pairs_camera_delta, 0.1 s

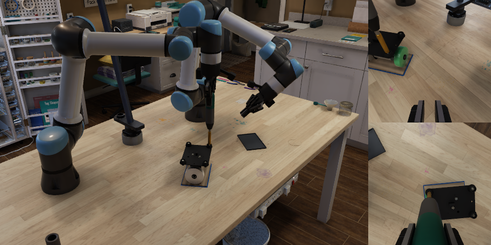R 102 -93 1380, 2 89 45, -27 44 -86, 35. L 272 -48 1549, -71 66 27, -7 -44 90, 13. Camera 855, -2 -89 -45

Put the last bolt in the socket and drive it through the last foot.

R: position x=+0 y=+0 z=+0 grip=-10 | L: position x=+0 y=+0 z=+0
